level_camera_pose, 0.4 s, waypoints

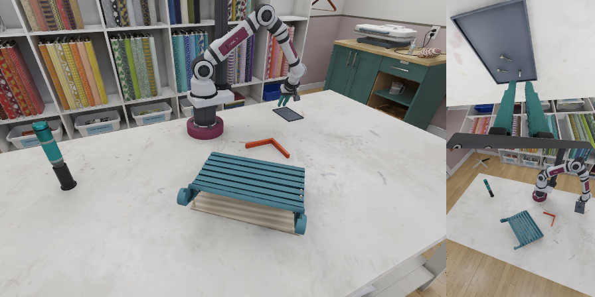R 312 515 1179, -7 86 50, -99 -1 -13, 15. Camera 564, 0 56 83, 100 0 0
R578629545493586550401499487015

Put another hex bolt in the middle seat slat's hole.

R578637546491587549402500483015
